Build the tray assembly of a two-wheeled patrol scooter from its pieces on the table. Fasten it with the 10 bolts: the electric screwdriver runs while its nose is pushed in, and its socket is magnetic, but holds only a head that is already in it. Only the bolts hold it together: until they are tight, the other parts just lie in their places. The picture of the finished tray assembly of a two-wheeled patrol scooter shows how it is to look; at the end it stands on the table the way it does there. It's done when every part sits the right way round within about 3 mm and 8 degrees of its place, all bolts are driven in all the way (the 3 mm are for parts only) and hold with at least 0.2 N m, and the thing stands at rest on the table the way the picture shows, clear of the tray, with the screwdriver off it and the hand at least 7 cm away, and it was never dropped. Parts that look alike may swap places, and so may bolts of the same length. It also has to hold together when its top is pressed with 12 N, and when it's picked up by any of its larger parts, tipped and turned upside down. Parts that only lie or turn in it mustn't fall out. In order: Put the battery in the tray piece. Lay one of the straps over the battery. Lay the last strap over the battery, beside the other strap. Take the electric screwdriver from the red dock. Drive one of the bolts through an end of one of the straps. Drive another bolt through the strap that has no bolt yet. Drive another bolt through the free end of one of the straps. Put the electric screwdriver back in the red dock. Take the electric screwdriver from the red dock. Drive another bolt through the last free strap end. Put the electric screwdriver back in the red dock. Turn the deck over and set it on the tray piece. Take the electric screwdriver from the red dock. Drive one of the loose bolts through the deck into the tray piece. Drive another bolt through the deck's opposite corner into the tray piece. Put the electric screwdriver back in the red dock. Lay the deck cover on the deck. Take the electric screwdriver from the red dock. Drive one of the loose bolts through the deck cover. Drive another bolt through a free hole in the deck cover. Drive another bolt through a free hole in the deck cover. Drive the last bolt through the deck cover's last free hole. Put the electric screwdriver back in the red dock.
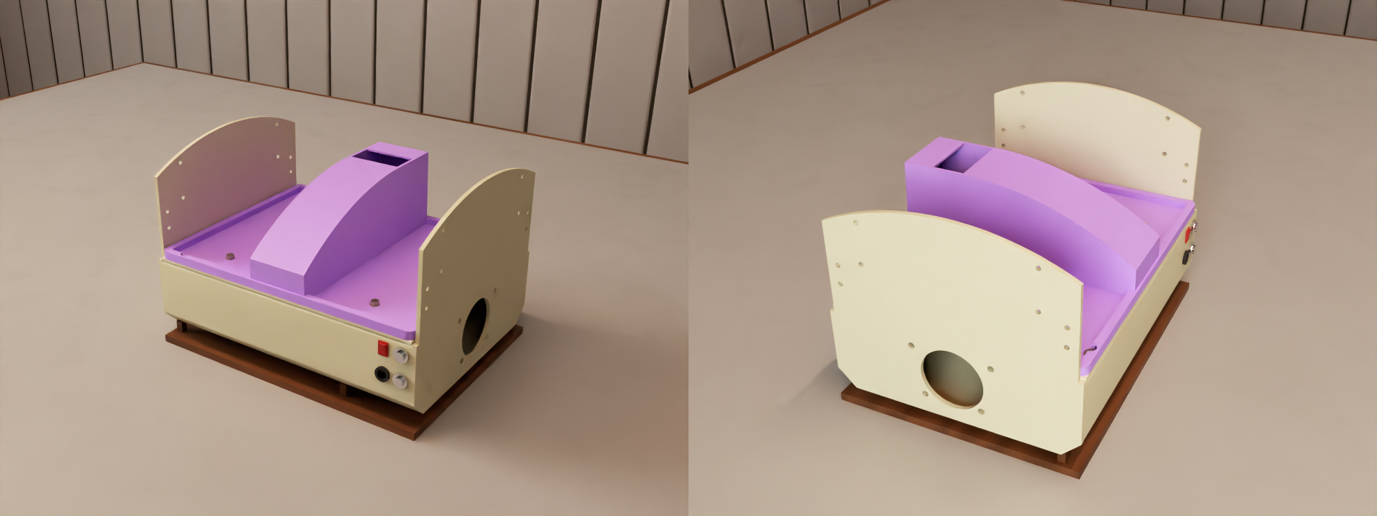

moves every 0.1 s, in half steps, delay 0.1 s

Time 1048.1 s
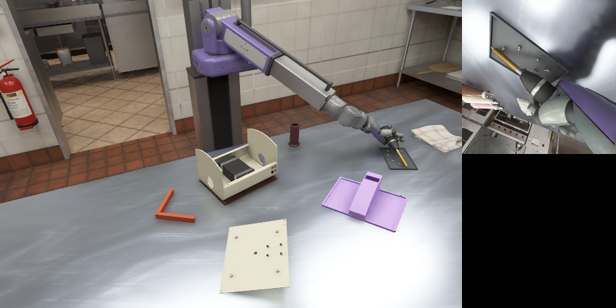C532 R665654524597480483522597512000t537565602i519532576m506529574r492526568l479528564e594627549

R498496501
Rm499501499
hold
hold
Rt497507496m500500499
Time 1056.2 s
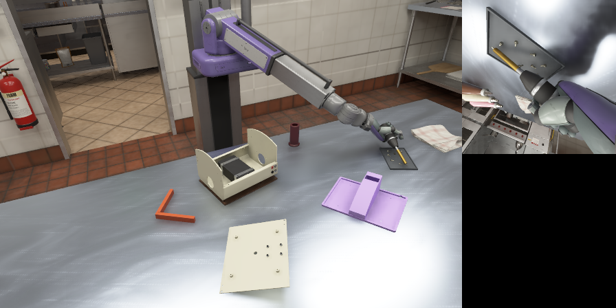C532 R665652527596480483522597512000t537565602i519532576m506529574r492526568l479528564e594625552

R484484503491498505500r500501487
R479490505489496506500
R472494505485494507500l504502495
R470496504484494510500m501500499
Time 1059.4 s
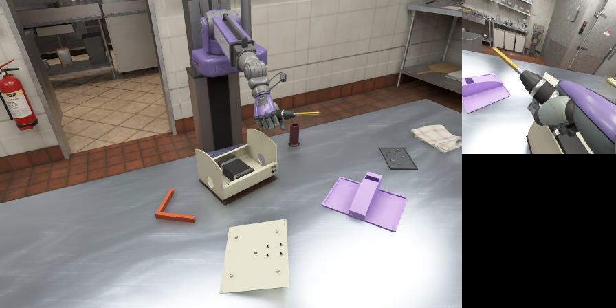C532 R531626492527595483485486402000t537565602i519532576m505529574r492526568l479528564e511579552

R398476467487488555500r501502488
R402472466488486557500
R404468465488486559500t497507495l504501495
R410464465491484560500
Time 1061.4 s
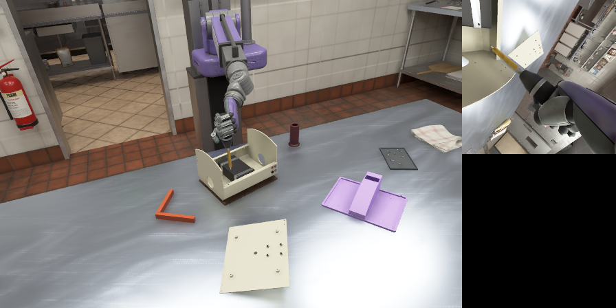C532 R479611462415522453552525418000t536565601i519532575m506529574r492526568l479528564e504585531

R501542502i501499476
R499542503
R499540503m500500499
R499532503
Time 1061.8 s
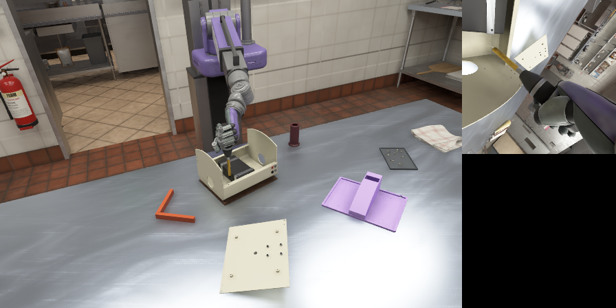C532 R480620462415521452552526419000t536565601i519531575m506529574r492526568l479528564e504593530

R499524503
R498512501501500497500r499502488
R498504501i500499476
hold
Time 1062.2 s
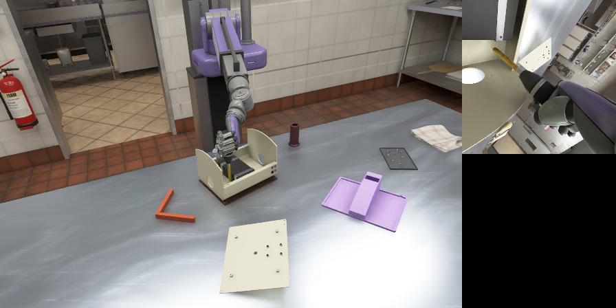C532 R479624461415522452552526419000t536565601i519531575m506529574r491526568l479528564e504596530

Rr500502488
hold
hold
Rt498508496
hold
hold
hold
Rm500501499
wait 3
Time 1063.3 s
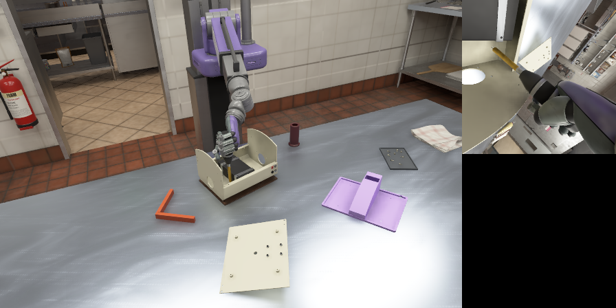C532 R479624461415522452552526419000t537565603i519531575m506529574r491526568l479528564e504596530

Rm500500499
Rt497509494
hold
Rr501502488
hold
Rm500499499
Rr500502488
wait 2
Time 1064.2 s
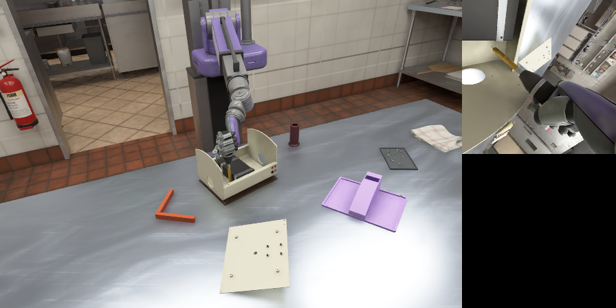C532 R479624461415522452552526419000t537565602i519531575m506529574r492526568l479528564e504596530

hold
hold
hold
Rm500500499
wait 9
Rr499502488
Rm500501499
hold
Rr500502488
hold
hold
Rm500500499
hold
hold
hold
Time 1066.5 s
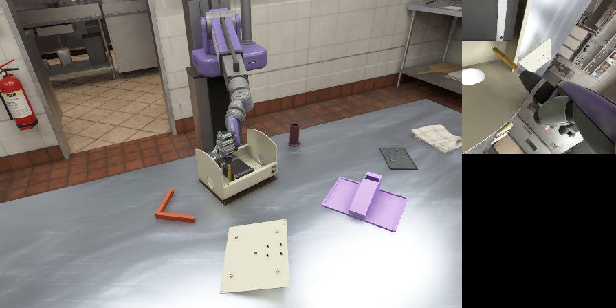C532 R479624461415522452552526419000t537565602i519531575m506529574r491526568l479528564e504596530

Rm500499499
hold
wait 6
Rr501502488
hold
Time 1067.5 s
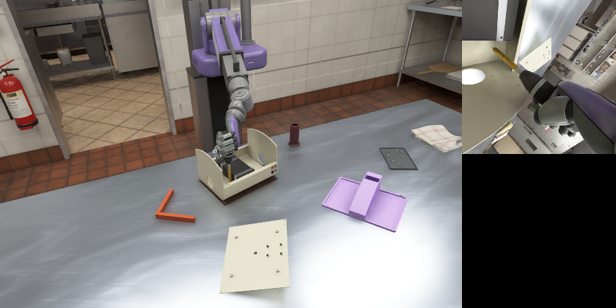C532 R479624461415522452552526419000t537565602i519531575m506529574r492526568l479528564e504596530

hold
hold
Rr500502488
Rt496508495m500500498
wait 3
Rl504500495
Rt497508495
hold
Rl504501495
Rm500501499
R501498502
R501500504t498508495
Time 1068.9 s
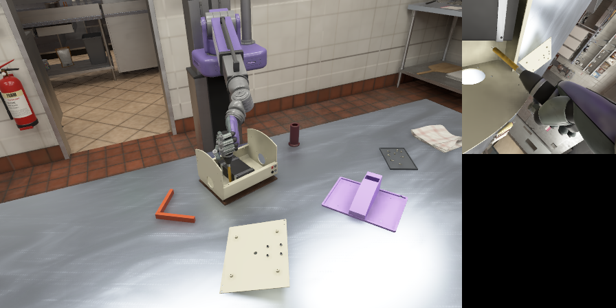C532 R480624461415522452552526419000t536565602i519531575m506529574r492526568l479528564e504596530

R504504505m500500499
R504506507
R506506506r499502488
R506504506
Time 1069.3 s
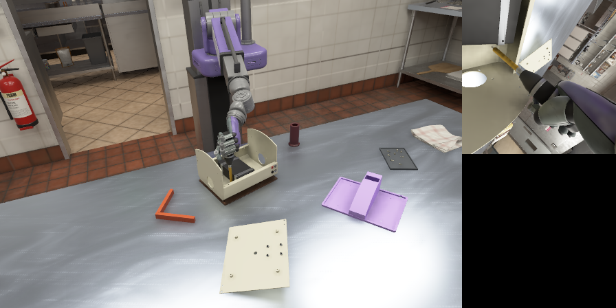C532 R481626462415522452552526419000t537565602i519531575m506529574r492526568l479528564e505597531

R506504506
R506506506r500502488l504502495
R506506506
R506506506i501499476m500499499
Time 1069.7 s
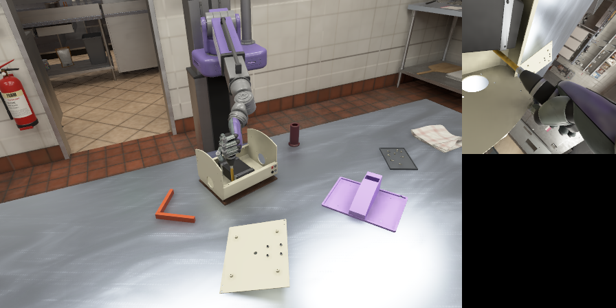C532 R482628463415522452552526419000t537565602i519531575m505529574r491526568l479528564e506598532

R504506505
R501508504
R499508503
R499506503
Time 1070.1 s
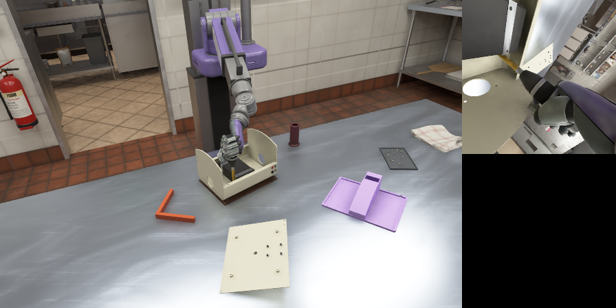C532 R483630464415522452552526419000t537565602i519531575m506528574r491526568l479528564e507600532

R499506503
R501506502i500499476m500500499
R498496501
hold
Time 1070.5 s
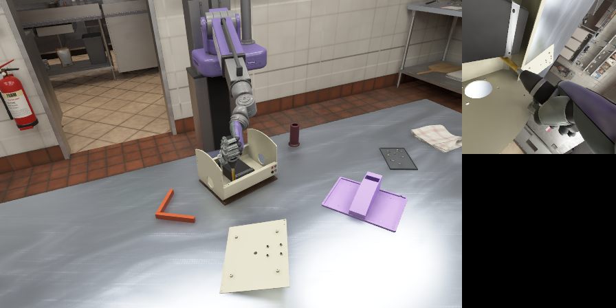C532 R483631464415523453552526419000t537565602i519531575m505529574r491526568l479528564e507601532

hold
R501498502
hold
Rl504501495
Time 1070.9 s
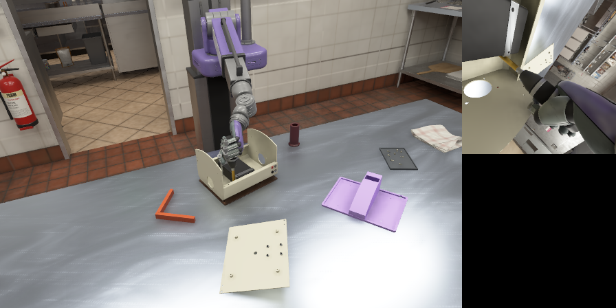C532 R483630463415522452552526419000t537565602i519531575m505529574r492526568l479528564e507600532

hold
Rm500501499r501502488
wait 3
R496498501m500500499r500502488
hold
hold
R500498500
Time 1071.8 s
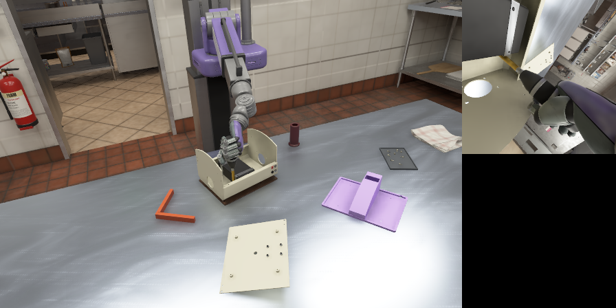C532 R482630463415522452552526419000t537565602i519531575m505529574r492526568l479528564e506600532

R500500500
R502500499
Rm500499499
R501498504
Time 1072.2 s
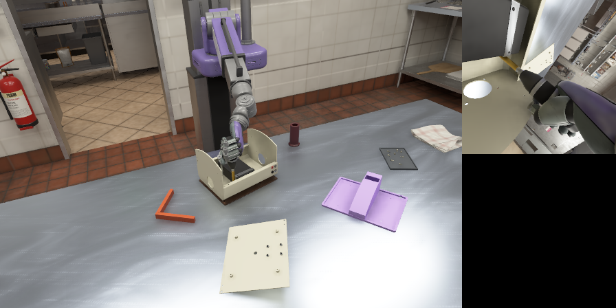C532 R483631463415522452552526419000t537565602i519531575m505529574r492526568l479528564e506601531

hold
R499500504
R499500504
hold
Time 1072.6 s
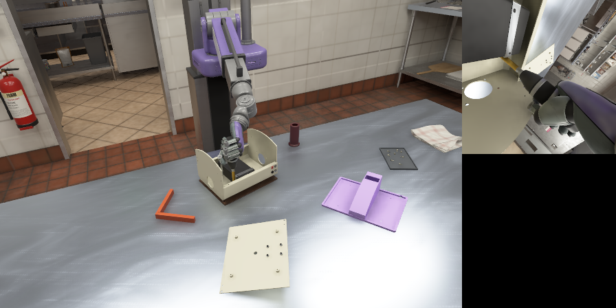C532 R483631464415522452552526419000t537565602i519531575m505529574r492526568l479528564e507601532

R497498505r499502488
Rm500500499
R494500502
hold
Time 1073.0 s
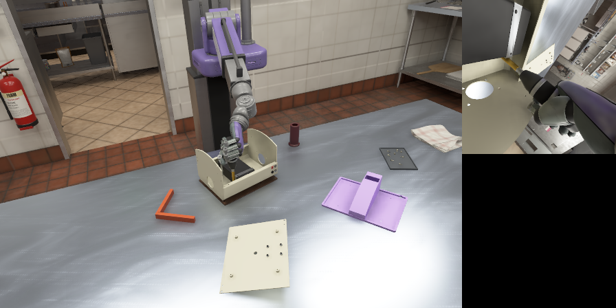C532 R482631464415522452552525418000t537565602i519531575m505529574r491526568l479528564e506601532

R496500499
Rr500502488
R500498500
R503498501
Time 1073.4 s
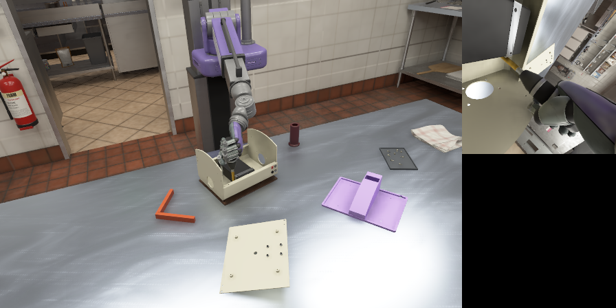C532 R482631463415523453552525419000t537565602i519531575m505529574r491526568l479528564e506601532

Rt497509495
hold
Rm500501499
hold
hold
hold
Rr501502488
Rm500500499
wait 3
Rl504500495
R502500499m500499499
R503498497r500502488
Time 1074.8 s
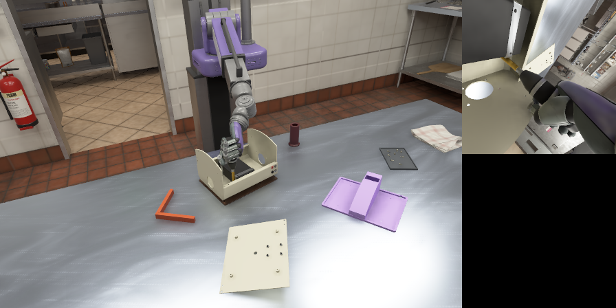C532 R482631463415523453552526419000t537565602i519531575m505529574r492526568l479528564e506601532

R505498496
R504498499l504501495
R503498503
R501498504
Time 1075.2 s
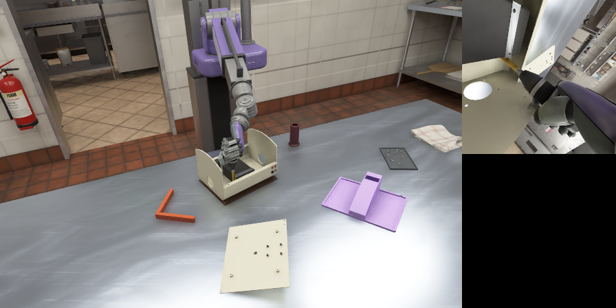C532 R483631463415522452552527419000t537565602i519531575m505529574r492526568l479528564e507601531

R499498504
R497500505
R497498505m500500499
R495498504
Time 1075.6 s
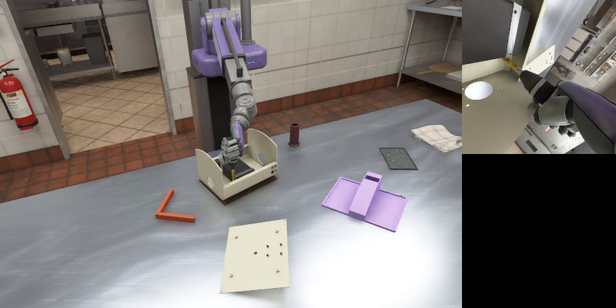C532 R483631463415522452552526419000t537565602i519531575m505528574r492526568l479528564e507601532

Rt497508494
R496498499l504502495
R497498497
R499498496
